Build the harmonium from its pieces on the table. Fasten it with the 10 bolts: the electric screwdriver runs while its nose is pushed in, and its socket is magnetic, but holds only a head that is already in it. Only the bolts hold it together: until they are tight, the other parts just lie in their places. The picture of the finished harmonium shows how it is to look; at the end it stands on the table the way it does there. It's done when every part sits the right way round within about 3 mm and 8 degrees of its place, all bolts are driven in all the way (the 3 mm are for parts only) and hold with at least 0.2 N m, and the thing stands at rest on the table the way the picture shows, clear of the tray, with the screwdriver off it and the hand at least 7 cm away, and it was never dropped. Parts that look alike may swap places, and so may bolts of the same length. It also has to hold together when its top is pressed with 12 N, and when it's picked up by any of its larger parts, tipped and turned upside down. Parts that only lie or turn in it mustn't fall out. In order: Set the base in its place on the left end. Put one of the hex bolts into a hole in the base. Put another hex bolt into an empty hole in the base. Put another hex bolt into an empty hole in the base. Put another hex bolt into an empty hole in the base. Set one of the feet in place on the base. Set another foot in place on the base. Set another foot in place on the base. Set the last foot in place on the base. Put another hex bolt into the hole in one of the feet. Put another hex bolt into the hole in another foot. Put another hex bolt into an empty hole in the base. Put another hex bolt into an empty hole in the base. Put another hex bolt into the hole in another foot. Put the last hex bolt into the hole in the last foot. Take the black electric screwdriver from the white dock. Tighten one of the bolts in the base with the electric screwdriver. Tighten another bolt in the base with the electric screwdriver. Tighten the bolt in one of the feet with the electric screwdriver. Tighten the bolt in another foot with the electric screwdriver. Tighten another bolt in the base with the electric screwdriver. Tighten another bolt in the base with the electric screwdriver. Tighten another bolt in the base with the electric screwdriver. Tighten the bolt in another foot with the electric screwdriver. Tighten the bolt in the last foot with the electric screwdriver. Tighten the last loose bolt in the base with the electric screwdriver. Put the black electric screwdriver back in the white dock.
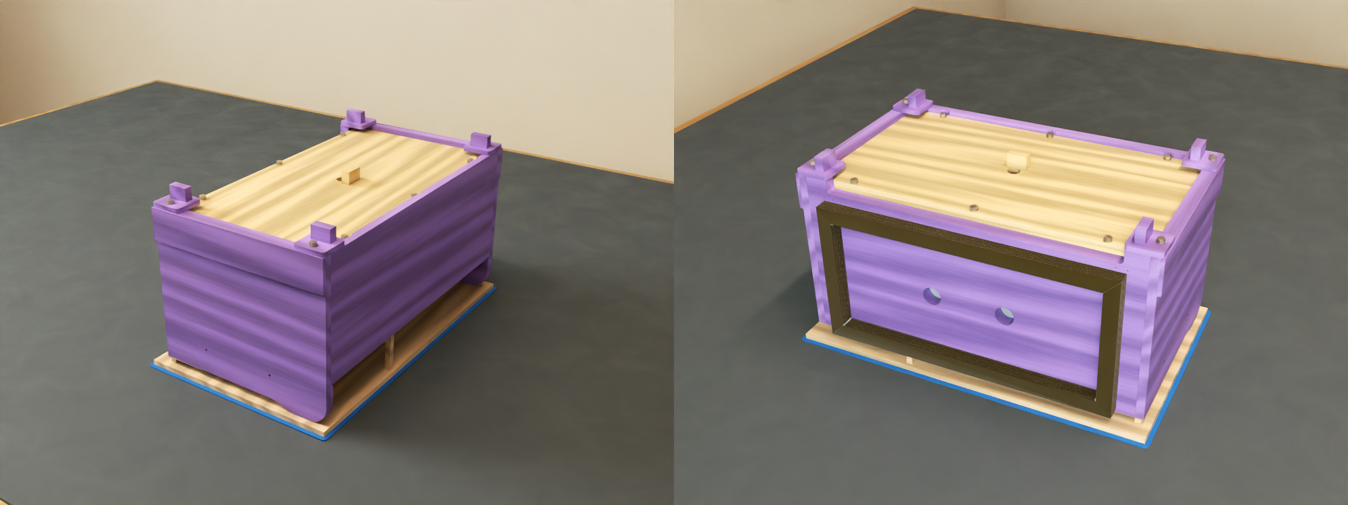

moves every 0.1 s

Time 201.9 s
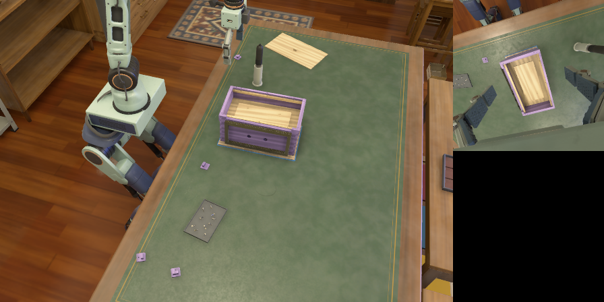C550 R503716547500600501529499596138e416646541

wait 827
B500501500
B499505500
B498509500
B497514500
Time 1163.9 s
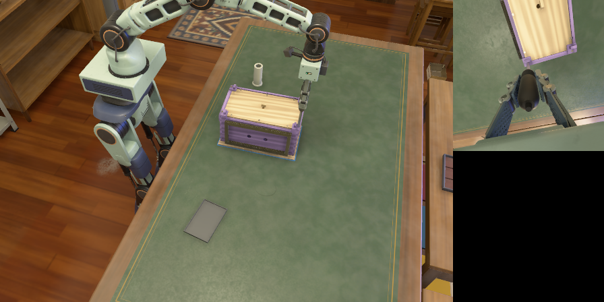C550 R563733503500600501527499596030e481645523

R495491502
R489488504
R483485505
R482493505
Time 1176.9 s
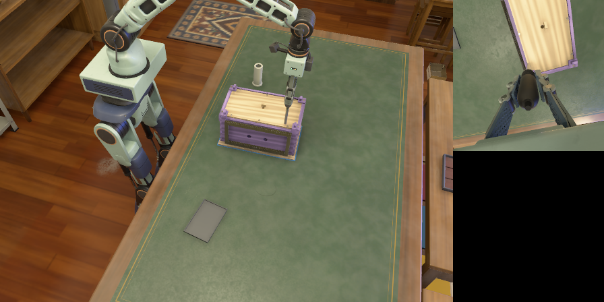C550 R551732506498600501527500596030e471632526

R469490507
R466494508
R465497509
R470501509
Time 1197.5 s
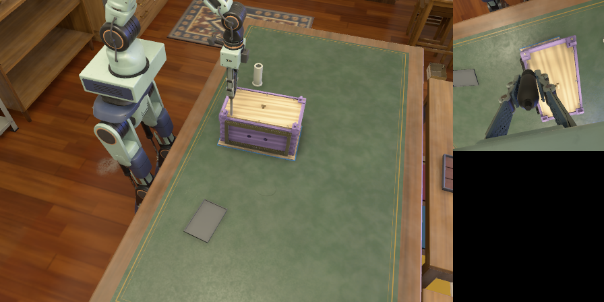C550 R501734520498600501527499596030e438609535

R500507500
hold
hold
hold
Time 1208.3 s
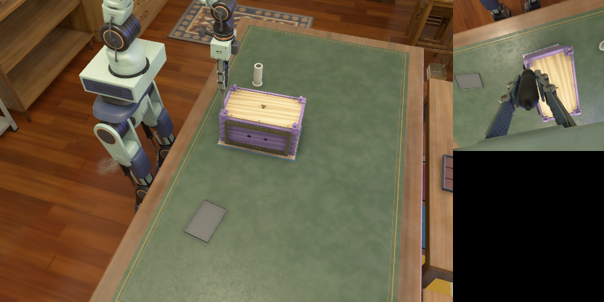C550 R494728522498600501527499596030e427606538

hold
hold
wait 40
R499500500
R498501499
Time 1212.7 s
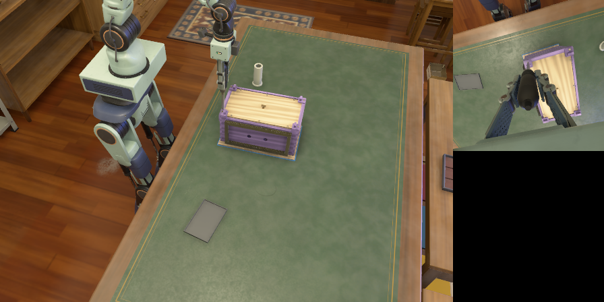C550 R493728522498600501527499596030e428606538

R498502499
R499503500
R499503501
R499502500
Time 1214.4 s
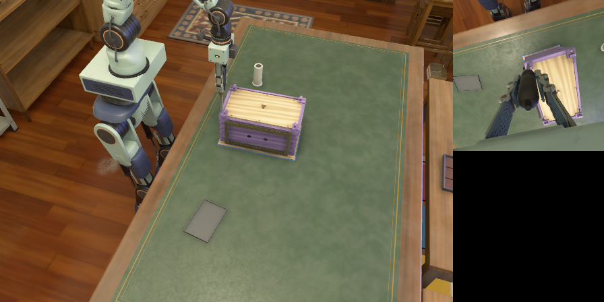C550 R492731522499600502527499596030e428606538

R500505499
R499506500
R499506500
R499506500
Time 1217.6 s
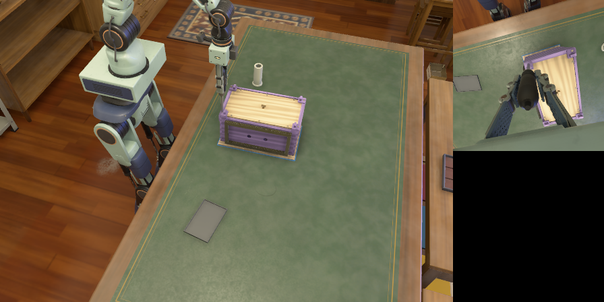C550 R492732522498600502527498596030e430606537

R499509500
hold
hold
R498509499
hold
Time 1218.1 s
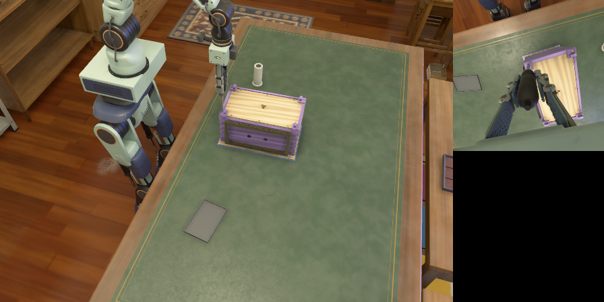C550 R492732522498600502527499596030e429606537

hold
R499509500
hold
hold
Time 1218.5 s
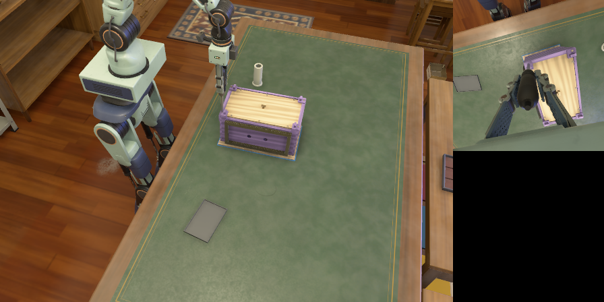C550 R492732522498600502527499596030e429606537

R498509499
hold
hold
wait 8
R498507500
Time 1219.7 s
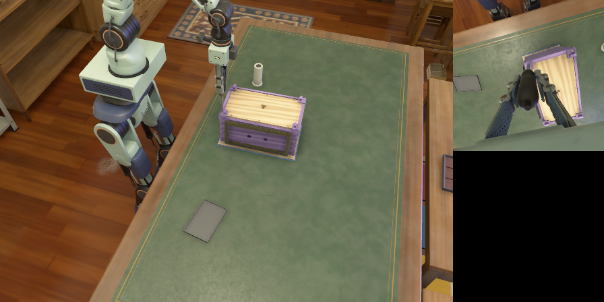C550 R492732522499600502527498596030e429606537

R498499500
R497493499
R497494499
hold
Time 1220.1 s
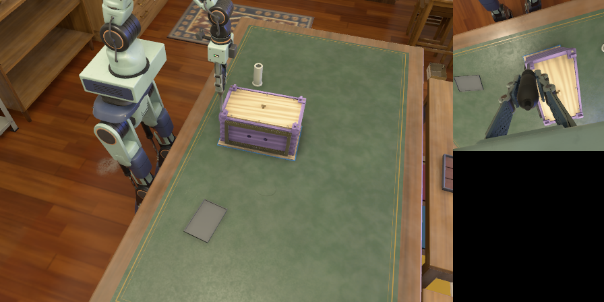C550 R491730521498600501527499596030e427606538

R500502501
R500505501
hold
hold
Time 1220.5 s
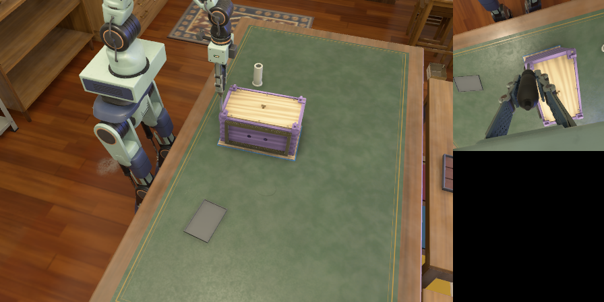C550 R492731522498600501527499596030e428606538

R500502499
hold
R501501499
R501501500
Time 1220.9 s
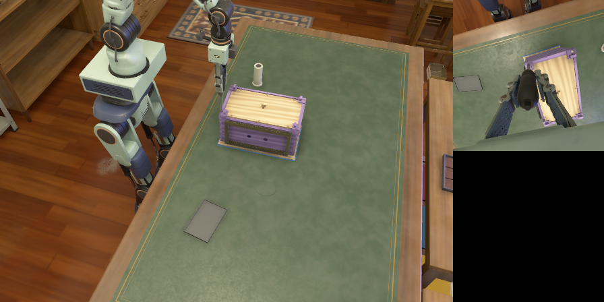C550 R492731522498600502527499596030e428606538

R501501501
R500502501
R499502501
hold
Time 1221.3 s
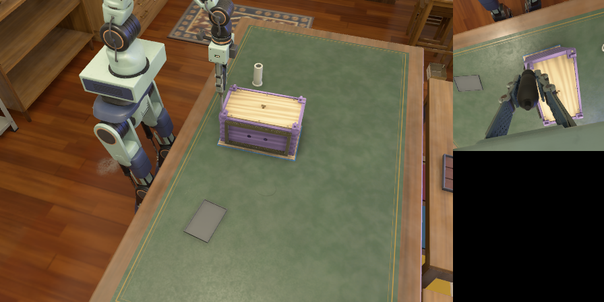C550 R492731522498600501527499596030e428606538

R498501500
hold
R500501500
R501502500
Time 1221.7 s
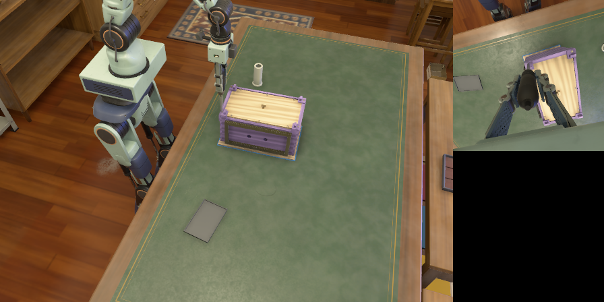C550 R492731522498600501527499596030e428606538

R501503500
R500504500
R500505500
R500505499
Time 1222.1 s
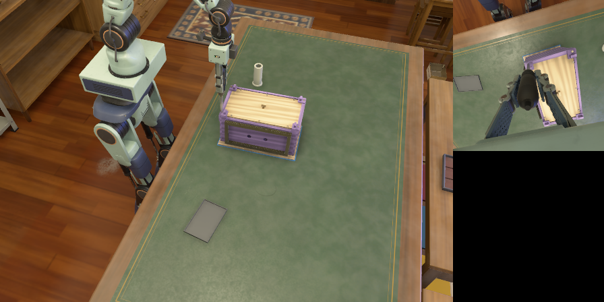C550 R492732522498600501527499596030e429606538

R500506499
R500506499
hold
hold
R500506500
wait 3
R500507499
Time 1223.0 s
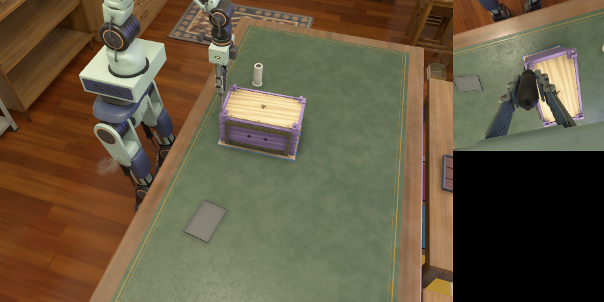C550 R492732522498600502527499596030e429606537

hold
hold
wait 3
R500508500
hold
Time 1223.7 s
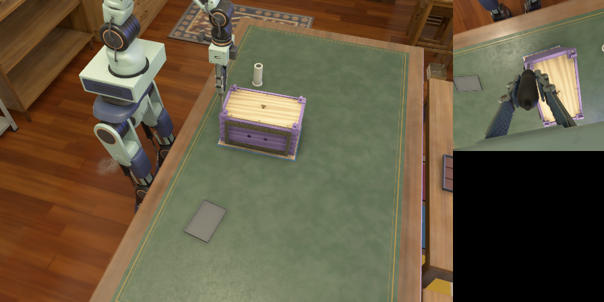C550 R492732522498600502527499596030e429606537

hold
hold
hold
hold
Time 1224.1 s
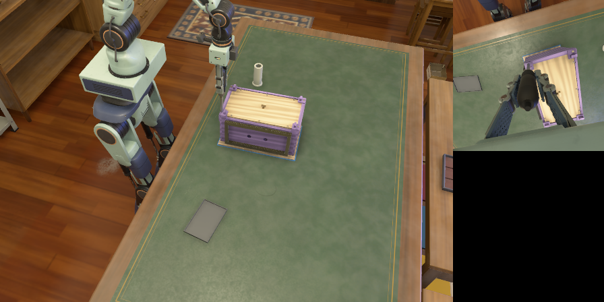C550 R492733522498600502527499596030e430606537

hold
hold
hold
hold
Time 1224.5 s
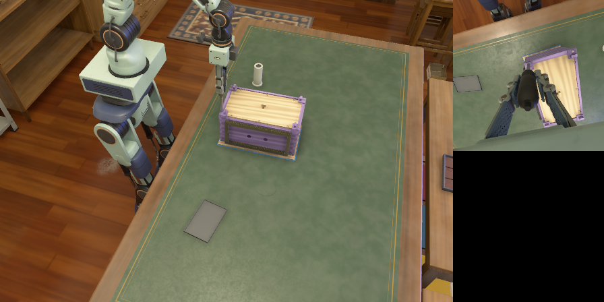C550 R492733522498600502527499596030e430606537

hold
R500505501
hold
hold
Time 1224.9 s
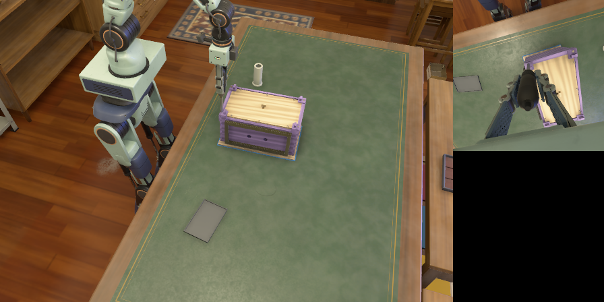C550 R492733522498600501527500596030e430606537

hold
R499505500
hold
hold
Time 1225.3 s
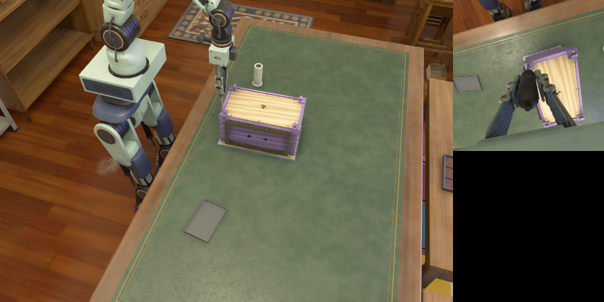C550 R492733522498600501527499596030e430606537

hold
R500505499
hold
hold
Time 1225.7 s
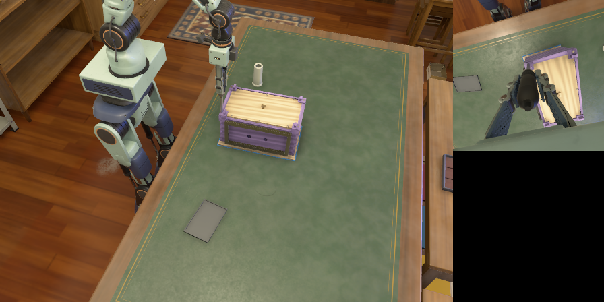C550 R492733522498600502527499596030e430607537

hold
hold
hold
hold
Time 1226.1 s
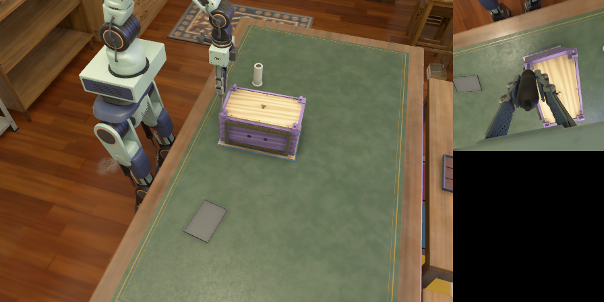C550 R492734522498600502527499596030e430607537

hold
R500505500
hold
hold
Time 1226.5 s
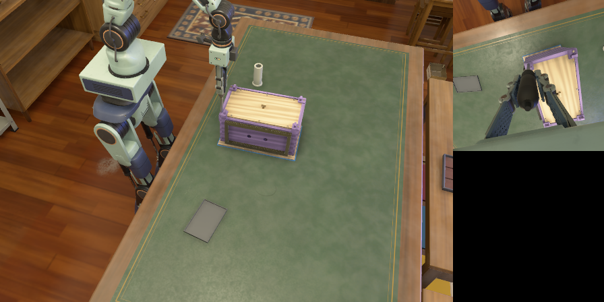C550 R492734522498600501527499596030e430607537

hold
hold
hold
hold
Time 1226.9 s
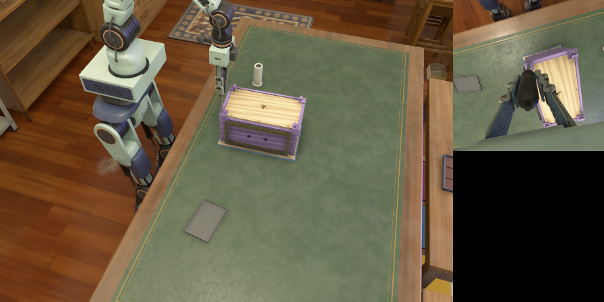C550 R492734522498600501527499596030e431607537

hold
hold
hold
hold
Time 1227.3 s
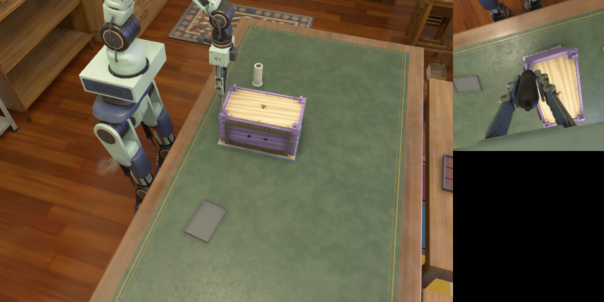C550 R492734522498600501527499596030e431607537

hold
hold
hold
hold
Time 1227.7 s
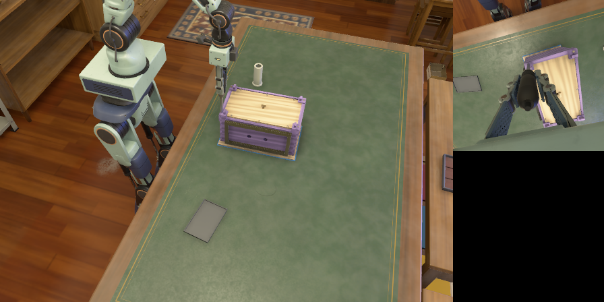C550 R492734522498600501527499596030e431607537

hold
hold
hold
hold
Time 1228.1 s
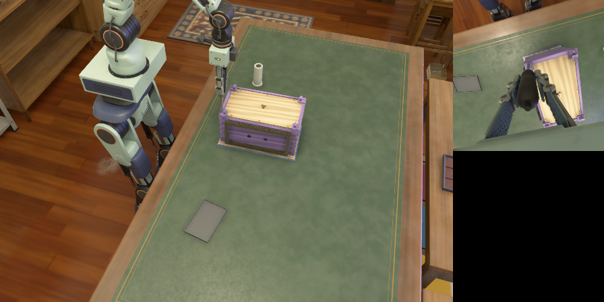C550 R492734522498600501527499596030e431607537

hold
hold
hold
hold
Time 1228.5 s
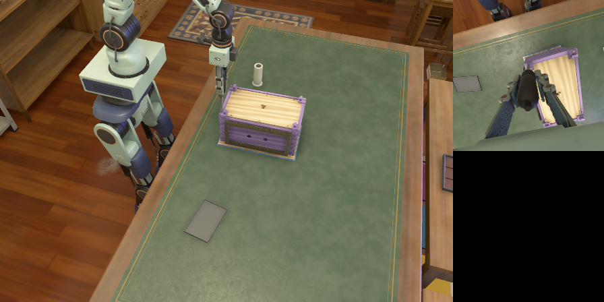C550 R492734522498600501527499596030e431607537

hold
hold
hold
hold
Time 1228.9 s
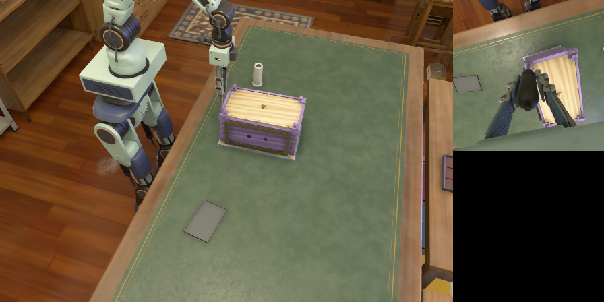C550 R492734522498600501527499596030e431607537

hold
hold
hold
hold
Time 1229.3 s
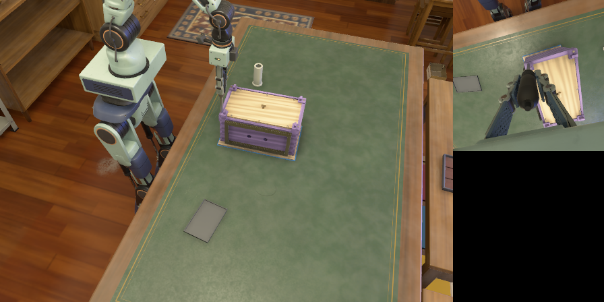C550 R492734522498600501527499596030e431607537

R500502499
R500499500
R500495501
R501491504500499500500
